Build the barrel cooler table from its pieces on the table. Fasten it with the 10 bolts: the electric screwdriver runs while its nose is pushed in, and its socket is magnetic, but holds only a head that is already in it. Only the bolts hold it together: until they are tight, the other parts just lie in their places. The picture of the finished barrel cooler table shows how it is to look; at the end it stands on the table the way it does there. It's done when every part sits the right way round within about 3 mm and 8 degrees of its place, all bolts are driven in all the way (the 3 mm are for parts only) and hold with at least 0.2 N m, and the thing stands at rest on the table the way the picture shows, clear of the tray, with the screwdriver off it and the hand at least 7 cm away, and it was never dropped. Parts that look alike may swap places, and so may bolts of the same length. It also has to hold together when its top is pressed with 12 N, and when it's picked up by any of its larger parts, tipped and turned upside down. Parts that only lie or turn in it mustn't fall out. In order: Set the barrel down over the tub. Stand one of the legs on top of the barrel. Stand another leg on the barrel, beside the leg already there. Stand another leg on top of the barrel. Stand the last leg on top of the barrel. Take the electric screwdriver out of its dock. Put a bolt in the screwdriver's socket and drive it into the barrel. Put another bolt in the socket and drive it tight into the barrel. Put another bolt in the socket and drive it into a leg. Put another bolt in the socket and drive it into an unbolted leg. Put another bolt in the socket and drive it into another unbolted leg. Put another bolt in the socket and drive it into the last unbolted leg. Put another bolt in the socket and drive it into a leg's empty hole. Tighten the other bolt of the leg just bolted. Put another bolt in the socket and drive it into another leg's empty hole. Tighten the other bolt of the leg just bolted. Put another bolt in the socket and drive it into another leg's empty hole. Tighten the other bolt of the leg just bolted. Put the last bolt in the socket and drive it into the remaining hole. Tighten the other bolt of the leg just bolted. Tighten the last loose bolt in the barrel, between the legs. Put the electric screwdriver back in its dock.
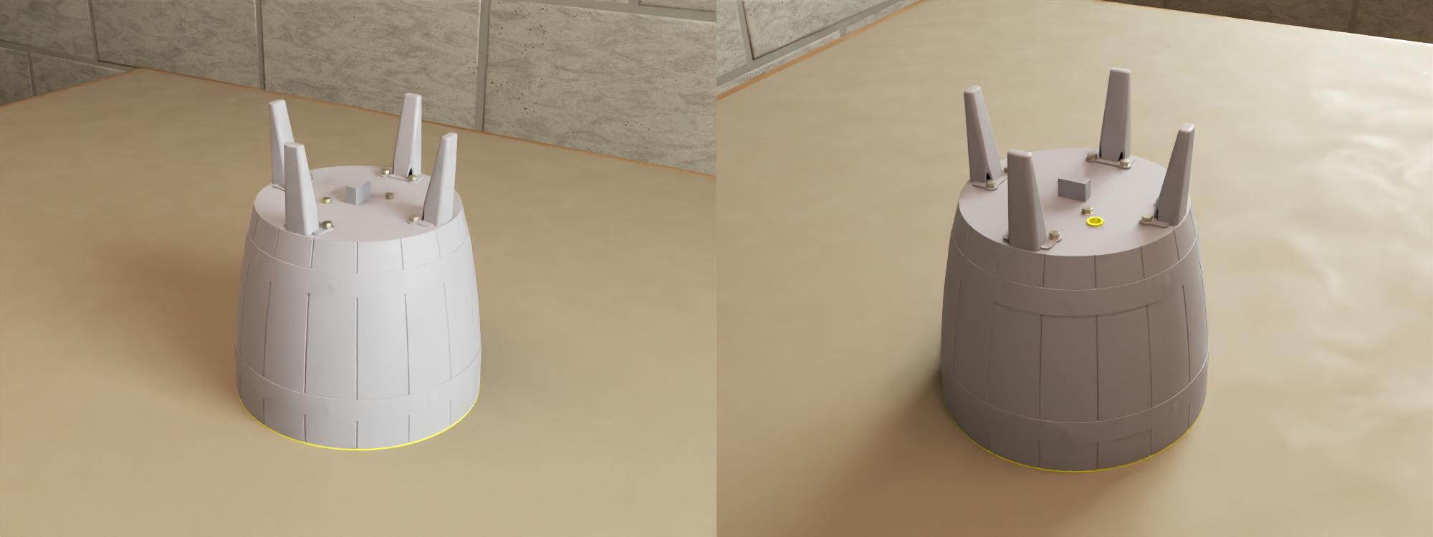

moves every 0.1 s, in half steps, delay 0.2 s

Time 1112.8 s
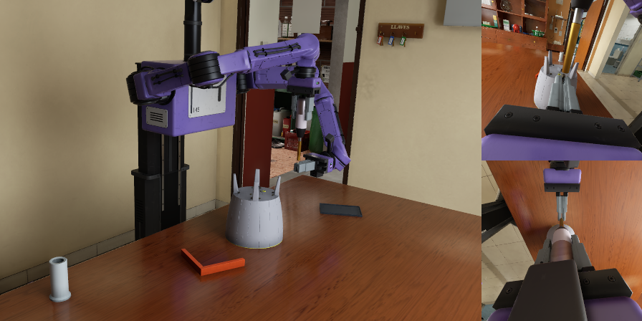C515 R551568634499600501582501443036e477527599 L552607634426502433433501574002e566541717

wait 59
R498494501 L501502502
R498482499 L503512505
R496474499 L514524515
L533534531499502498500
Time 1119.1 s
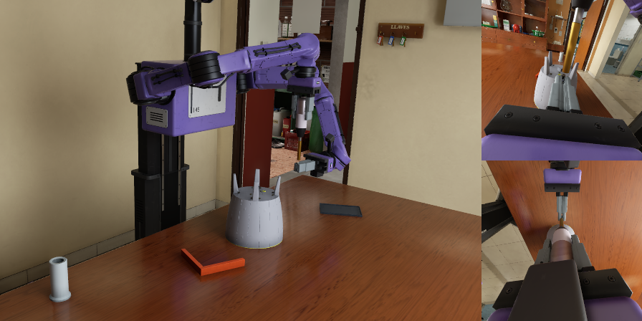C515 R551568635499600501582501443036e477527600 L552607634426502433433501574002e566541717

L547536544498508492500
L547532544499518482500
R500498500 L538528536499526471500
R499502498 L530526527499532465500
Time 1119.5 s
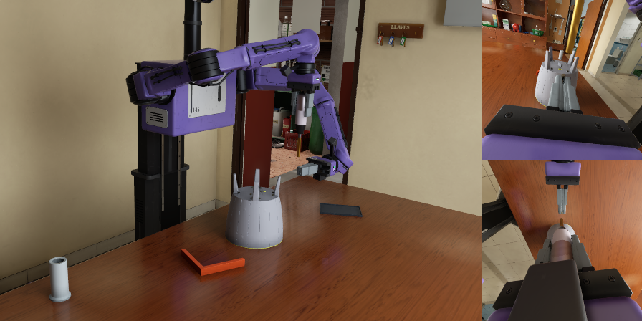C515 R551565634499600501582501443036e476526600 L556612637425502434434502575002e567545718

L525526524499534463500
L525526524499534463500
L525526526497534464500
L527526526496534462500
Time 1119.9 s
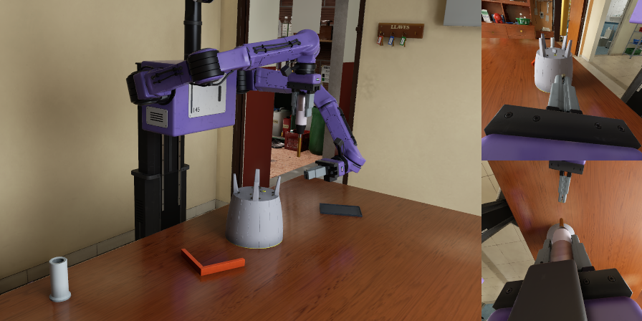C515 R551565634499600501582501443036e476526600 L562616642417515446447513584002e566548715

L527524526494534462500
L527524526494534460500
L529522525492534461500
L529522525492534461500
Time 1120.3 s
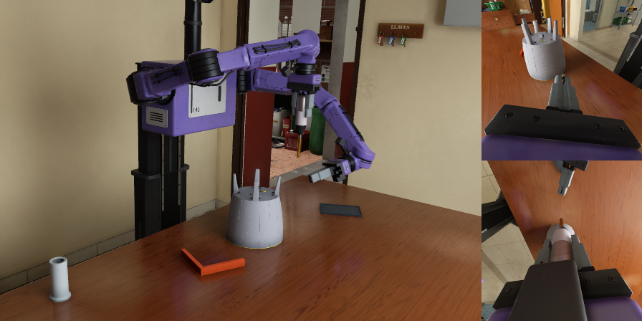C515 R551565634499600500582501443036e476526600 L566620646413531461468523592002e564550711

L531520525492532461500
L529522523492532461500
L531522523490532461500e487480474
Re501504502 L531522523490532461500
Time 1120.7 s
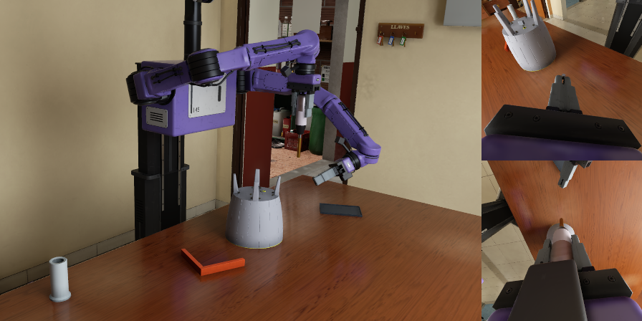C515 R551565634499600501582501443036e476526600 L571623650416548475491532594002e563549708

L530522521490532461500
L530522521490532461500
L532520521490532461500
L534520520490532461500
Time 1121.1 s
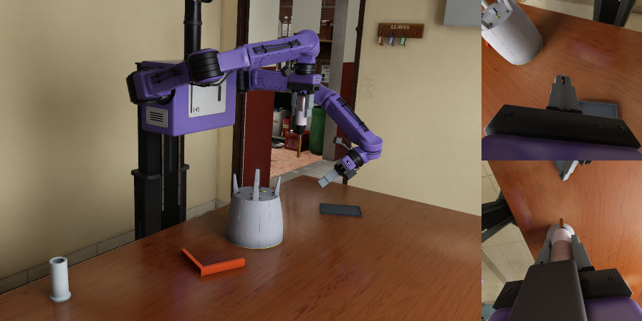C515 R551566634499600501582501443036e476526600 L575627653425564486515537592002e561546705

L534520518490532461500
L536520518490532461500
L536520518487532460500
L536520518487532460500
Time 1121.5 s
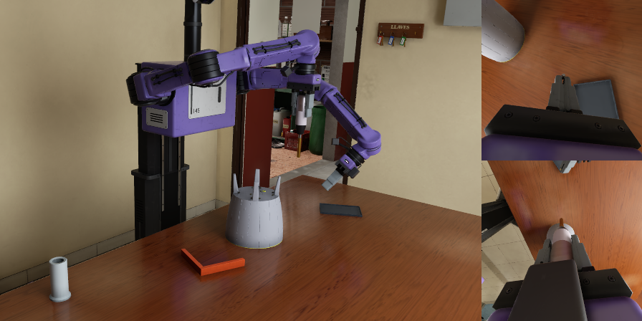C515 R551565634499600501582501443036e476526600 L580630656438578494538537585002e559541702

L536518518487532460500
L538516517490532461500
L538516517490530461500
L537518515490530461500
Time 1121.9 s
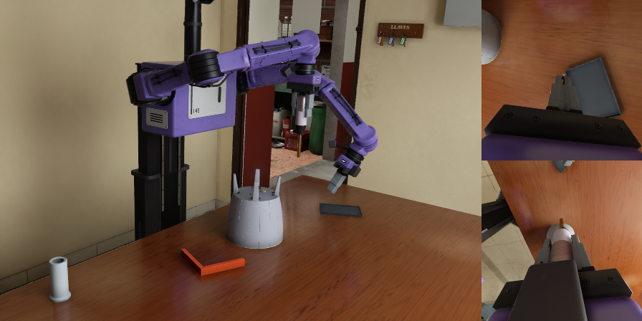C515 R551565634499600501582501443036e476526600 L586633658455590497560532574002e557534700

L535518514489530459500
L532516512489532459500
L532514512489532459500
L532512512490530461500
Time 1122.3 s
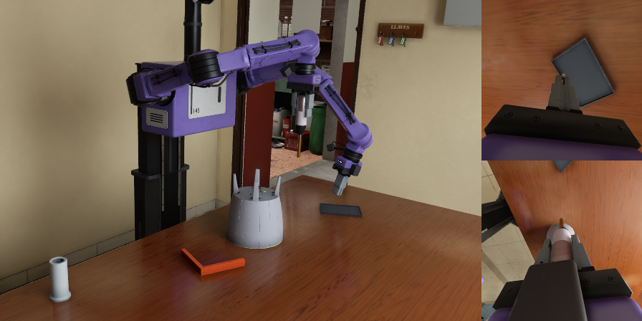C515 R551565634499600501582501443036e476526600 L591636661475597498577521561002e554529699

L530520513491528465500
L525538510493522473500
L519554508495516481500
L511558503
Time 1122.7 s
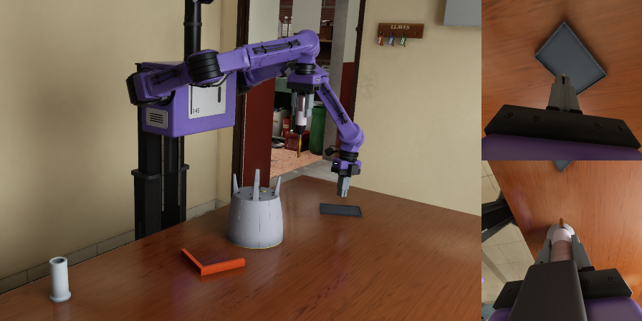C515 R551565634499600501582501443036e476526600 L596638663495600494589507546002e551524698

L506550500e505536488
L500534500
hold
L498508501
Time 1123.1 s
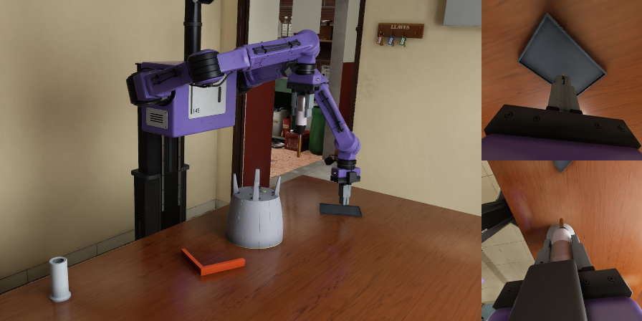C515 R551565634499600501582501443036e476526600 L598647664503600492592500539002e553529698

L498506501
L498508501
hold
L498504501
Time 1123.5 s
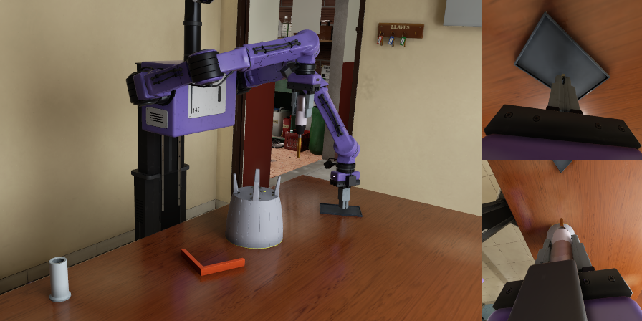C515 R551565634499600501582501443036e476526600 L598649664504600492592500539002e553530696

hold
hold
hold
hold
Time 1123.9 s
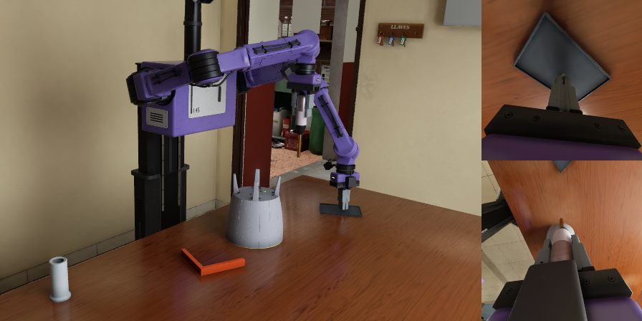C515 R551565634499600501582501443036e476526600 L598650664503600492592500539002e553531696

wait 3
L500500500
L500504500
L500506500
L498506501
L498506501
L498506501
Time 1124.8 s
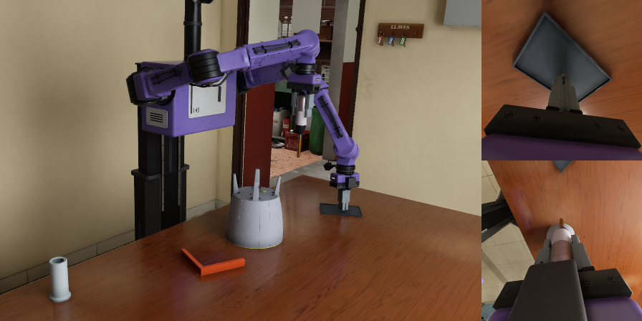C515 R551565634499600501582501443036e476526600 L598651663503600492592500539002e553532696

L498506501
hold
L500504500
L500504500
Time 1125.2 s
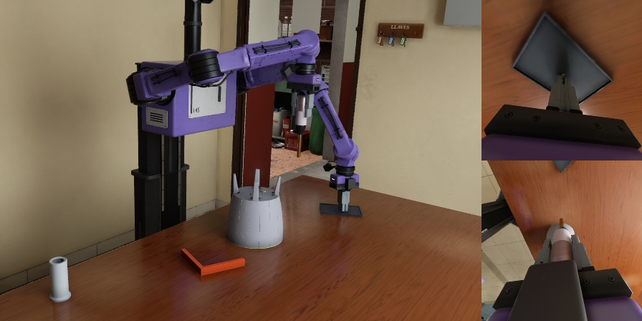C515 R551565634499600501582501443036e476526600 L598652664503600492592500539002e553532696

hold
L498502501
L498502501
L498502501
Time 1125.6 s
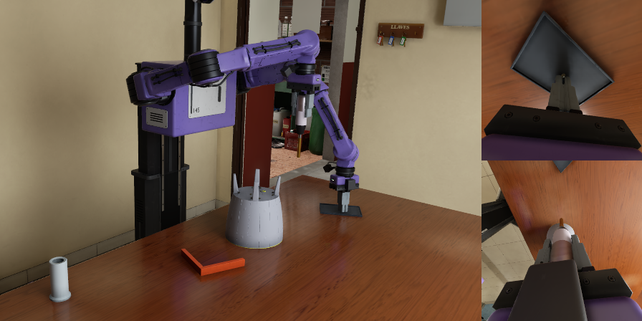C515 R551565634499600501582501443036e476526600 L598652664503600492592500539002e553533696

L498504501
hold
hold
L500500500
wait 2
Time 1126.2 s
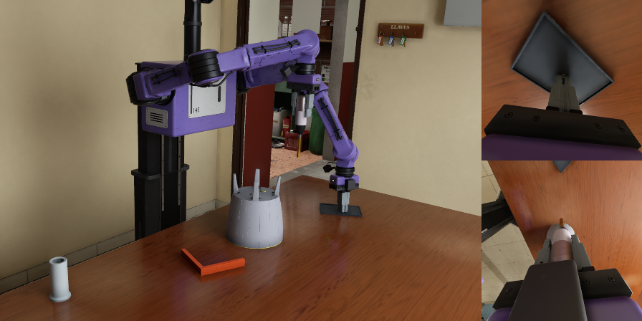C515 R551565634499600501582501443036e476526600 L598653664504600492592500539002e553533696

hold
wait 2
L498500501500500500515
L498500501500500500506
hold
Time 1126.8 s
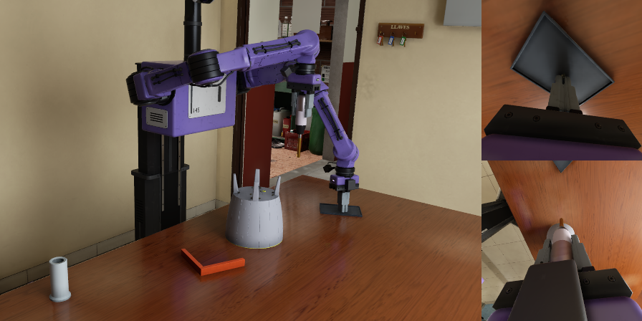C515 R551565634499600501582501443036e476526600 L598653664503600492592500539002e553533696

hold
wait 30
L502498499
hold
hold
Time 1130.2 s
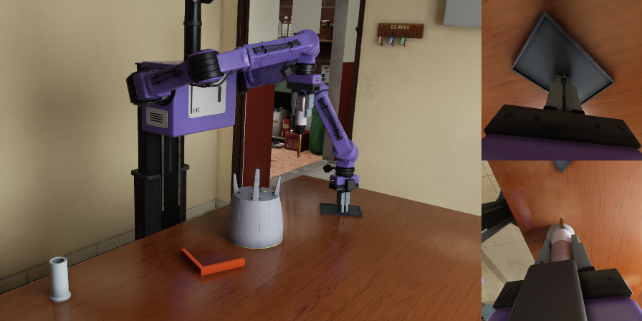C515 R551565634499600501582501443036e476526600 L598653663503600492592500539007e553533696

hold
L500500500
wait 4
L500498500
L500498500499500498497
hold
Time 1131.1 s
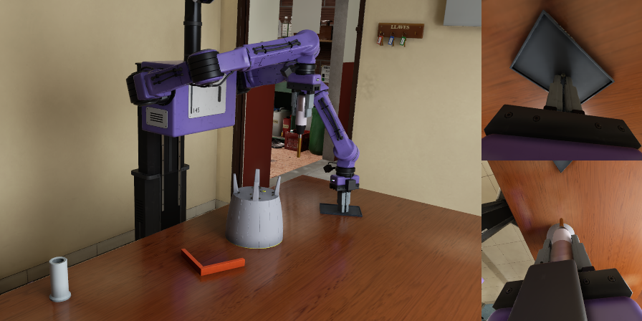C515 R551565634499600501582501443036e476526600 L598653663503600492592500539007e553533696

hold
L500500500500500500500
hold
hold
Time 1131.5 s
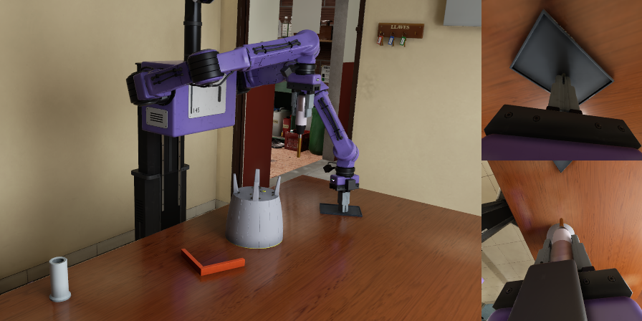C515 R551565634499600501582501443036e476526600 L598652663504600492592499539002e553533696

hold
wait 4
L498498501500500500497
hold
hold
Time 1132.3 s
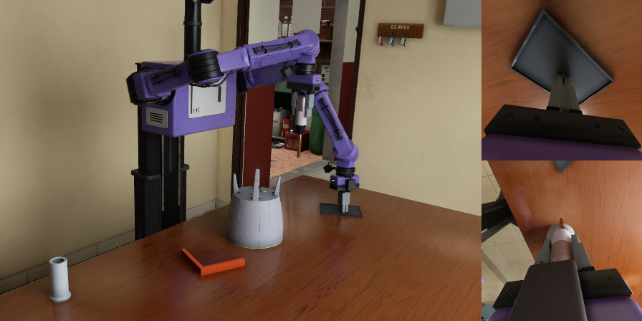C515 R551565634499600501582501443036e476526600 L598653663504600492592500539002e553533696

hold
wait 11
L500500500500500500509
hold
hold
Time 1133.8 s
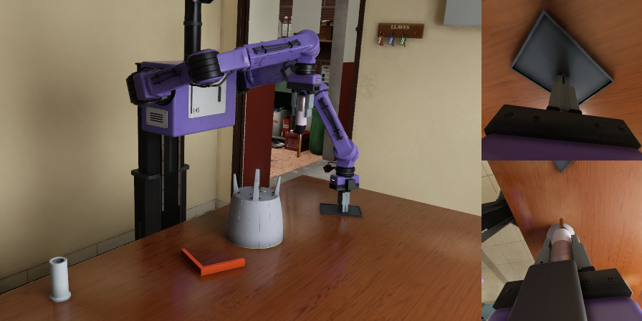C515 R551565634499600501582501443036e476526600 L598652663504600492592500539001e553533696

hold
L500498500500500500509
hold
hold
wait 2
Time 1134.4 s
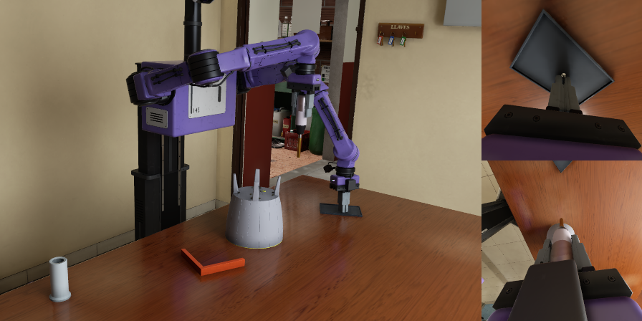C515 R551565634499600501582501443036e476526600 L598652663504600492592500539002e553533696

L498500501
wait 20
L501484502
L499464502501498502500
L491448498502494508500
L480448493505484517500
L470456487505476528500
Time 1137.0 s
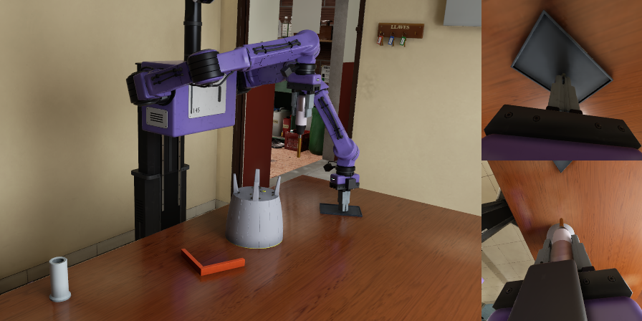C515 R551565634499600501582501443036e476526600 L598651663504600492592500539002e553532696

L467466484507470533500
L463472485508468537500
L462476483508468539500
L461474483508468539500
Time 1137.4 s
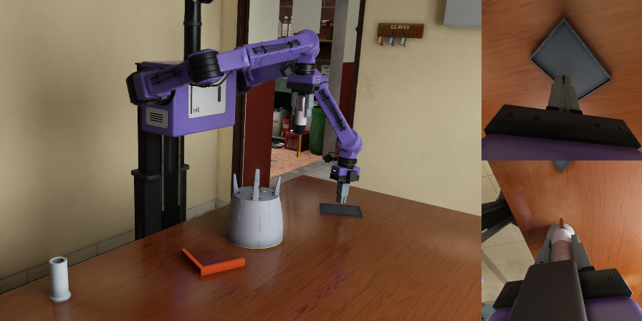C515 R551565634499600501582501443036e476526600 L595643662493600494587509549002e552528697

L460474481508468539500
L461474483508468539500
L461474483506466540500
L460474481506466540500
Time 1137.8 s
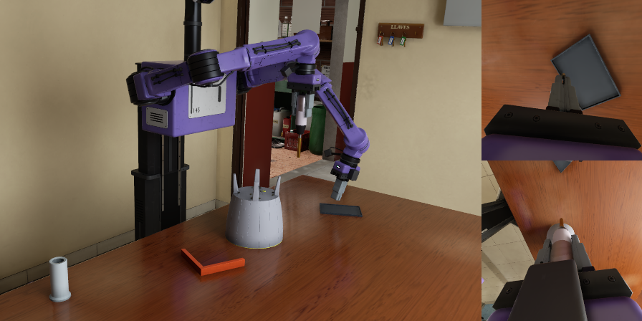C515 R551565634499600501582501443036e476526600 L589639659473596496573523564002e554531698

L462474483508466539500
L462472481508468539500
L464472480508468539500
L463472479506468540500
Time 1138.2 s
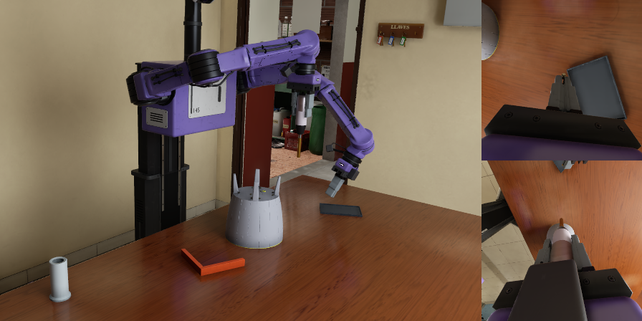C515 R551565634499600501582501443036e476526600 L583635656454588493553534578002e557535700

L464472480508466539500
L464470480508466539500
L463470479508466537500
L463470479508466537500
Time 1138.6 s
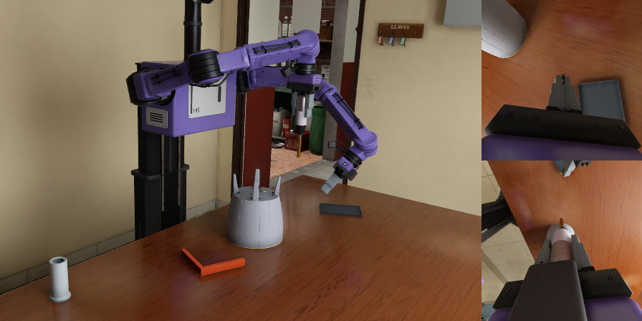C515 R551565634499600501582501443036e476526600 L578631653437577487530539587002e559540703

L465472478506468540500
L465472478506468540500
L467470478506468540500
L467468478508466539500
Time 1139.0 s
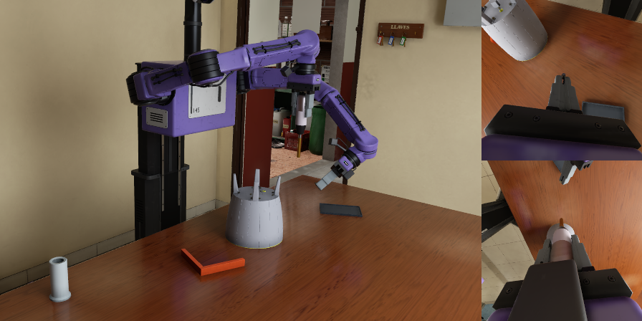C515 R551565634499600501582501443036e476526600 L573627650426564477505539592002e561542706

L467468478508466539500
L467470478508466539500
L469470477508466537500
L470470479508466537500
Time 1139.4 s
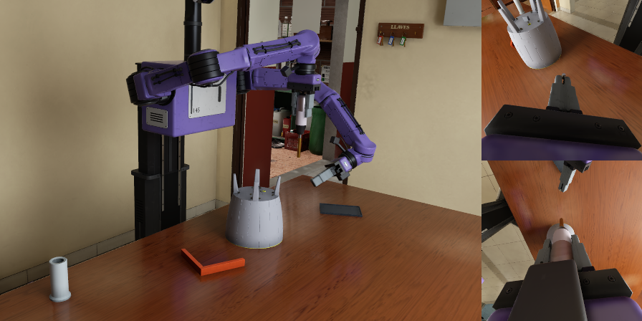C515 R551565634499600501582501443036e476526600 L568623646419548465480533592002e563543709

L472470478508468537500
L472470478506468540500e507492521
L472472478506468540500
L474472478508468537500
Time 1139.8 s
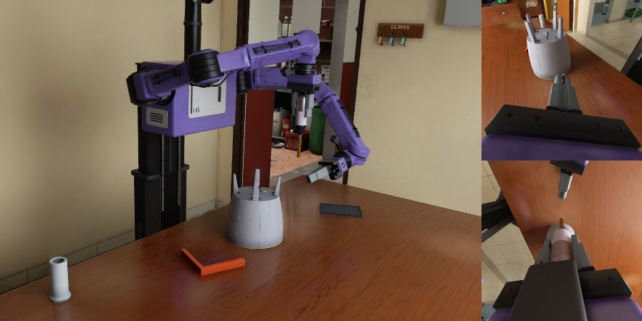C515 R551565634499600501582501443036e476526600 L563618643419533452457522588002e565542713

L474474478507468535500
L468470473506474530500
L462466466503482520500
L462466464
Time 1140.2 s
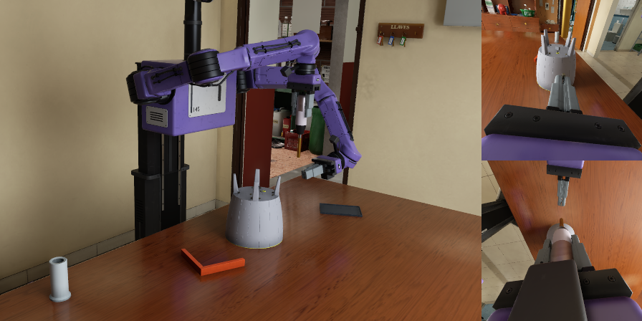C515 R551565634499600501582501443036e476526600 L559614640423518439439508579002e566541716

L468472471501496504500
L479482483
L490488492
L497490497
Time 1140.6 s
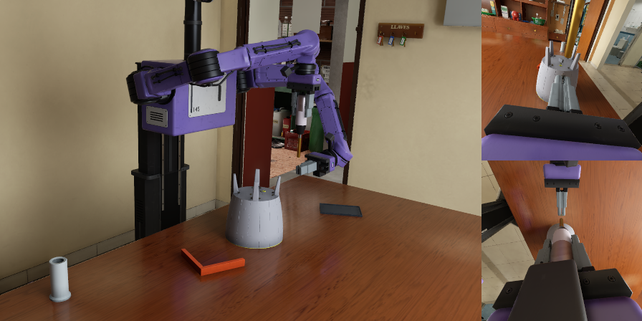C515 R551565634499600501582501443036e476526600 L553610635427513433433501574002e566537717

L498492501
L498492501
hold
hold
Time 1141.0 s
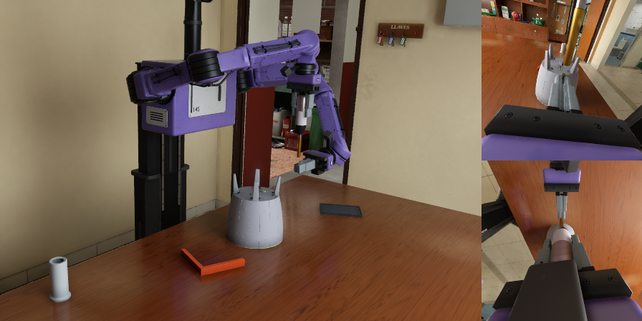C515 R551565634499600501582501443036e476526600 L552608634427512433433501574002e566536717

L500500500
hold
L500500500
hold
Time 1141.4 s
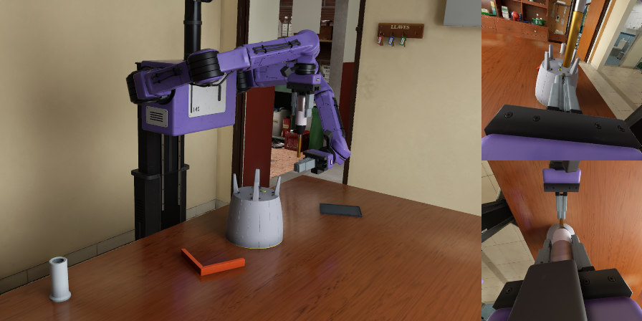C515 R551565634499600501582501443036e476526600 L552607634427512433433501574002e566535717

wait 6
R498498501
R492506500
R487514497
R487518497 L498500499
R491514498
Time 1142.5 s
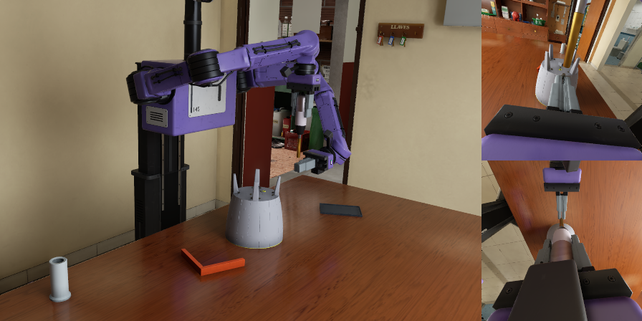C515 R550566634499600500582501443036e476527599 L552607634427512433433501574002e566535717

R496510501
R499506502 L500498500
R499506502
R498506501
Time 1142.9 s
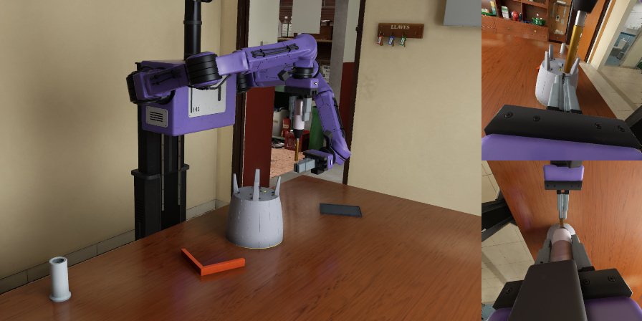C515 R549569634499600501582501443036e475528597 L552607634427513433433501574002e566535717

R500506500
R500506500
R500506500
L498498501499502502500
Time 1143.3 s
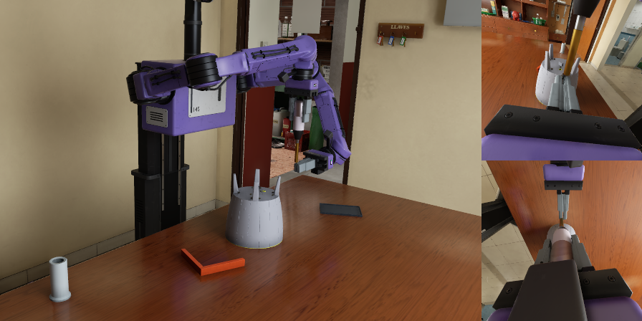C515 R549570634499600501582501443036e475529597 L552608634427513433433501574003e566535717

L498496499490502511500
L495496497484500517500
R500498500 L498496499484500517500
R501494502
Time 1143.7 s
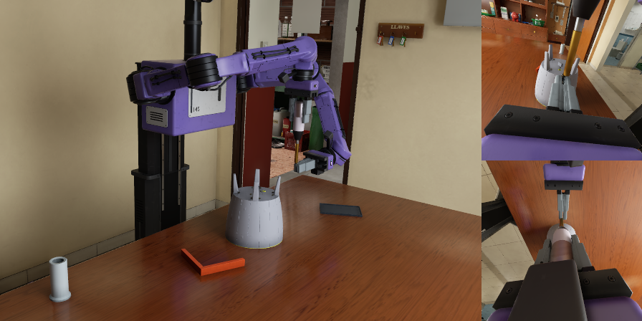C515 R549570634498600500582502443036e476529597 L552608634426510434433500574003e566536717

R501490502 L500494500
R499488502 L498496501
R501486502
R505486503
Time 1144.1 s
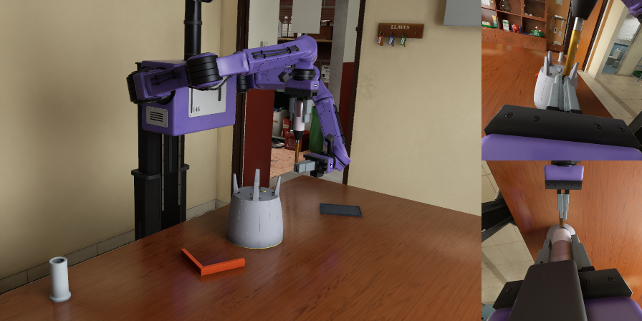C515 R549570634499600500582501443036e476529597 L552607633426502433433501574002e567542718

R509490504
R509492504
hold
R502494501
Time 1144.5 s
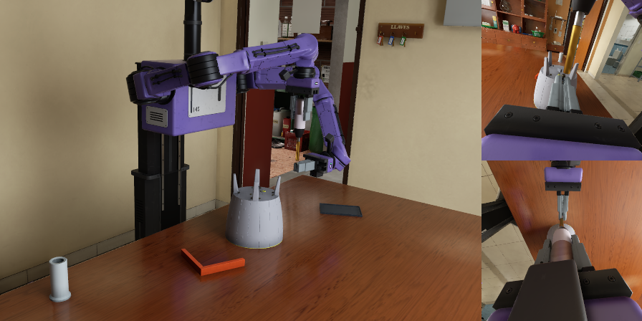C515 R550568634498600501582502443036e476528598 L551607633426501433433501574002e567542718

hold
hold
R500496500
hold
hold
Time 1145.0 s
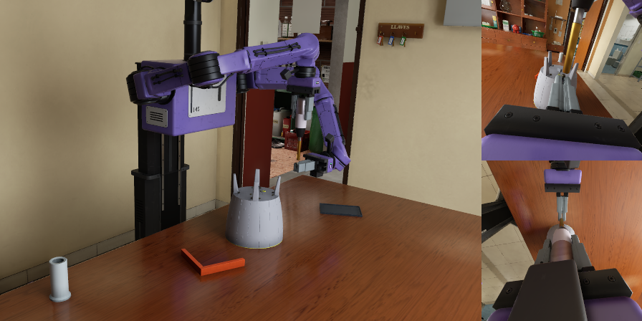C515 R551568634499600501582501443036e477527599 L551607633426501433433501574002e567542718

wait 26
R498498499
R491498496
R488500495
R488502495
R493506498
R496506501
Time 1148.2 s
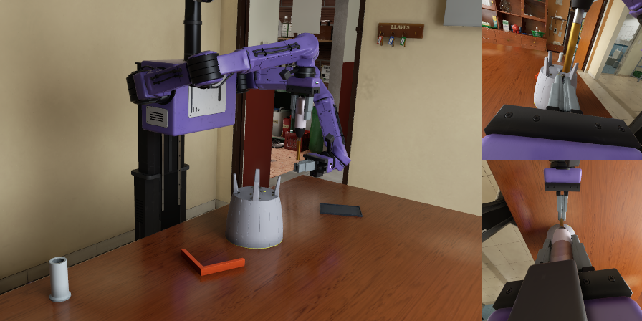C515 R550568634499600500582501443036e476527598 L551607633426501433433501574002e567542718

R499506502
R499504502
R498504501
R498506501
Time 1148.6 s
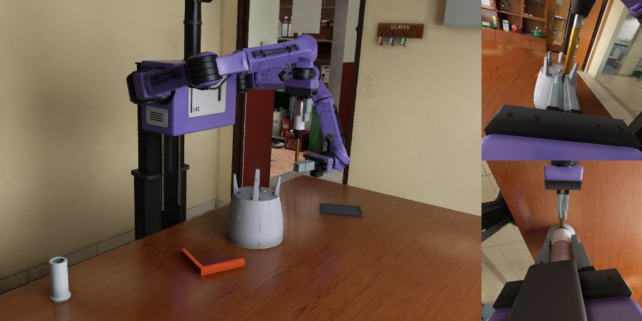C515 R549569634499600501582501443036e476528597 L551607633426501433433501574002e567542718

R498506501
hold
R500506500
hold
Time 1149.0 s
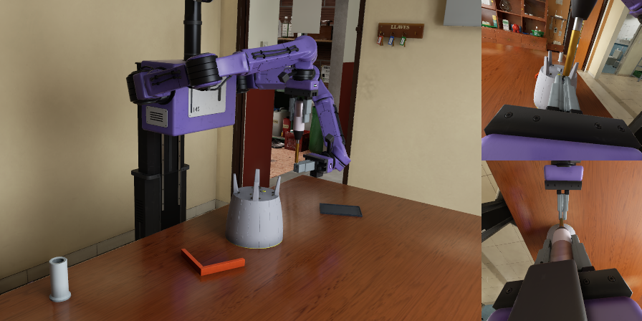C515 R549570634499600501582501443036e476529597 L551608633426502433433501574002e567542718

hold
R500500500
R500496500
R499490502
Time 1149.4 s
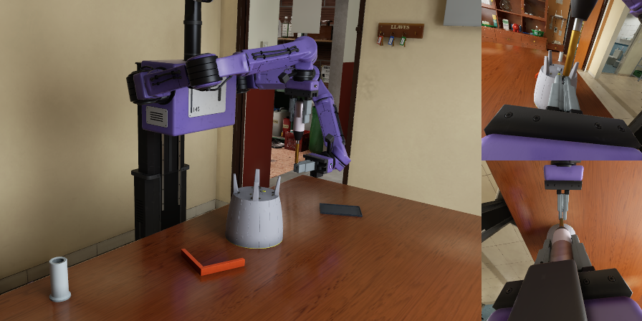C515 R549570634499600501582502443036e476529597 L551608633426502433433501574003e567542718

R501488502
R503488503
R505488503
R507490504
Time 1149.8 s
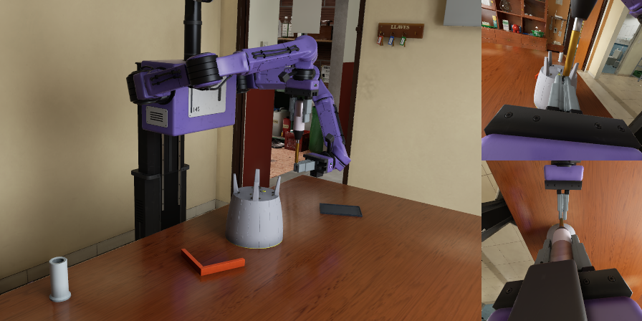C515 R549569634499600500582501443036e476528598 L551607633426502433433501574002e567542718

R507492504
R505492505
hold
hold
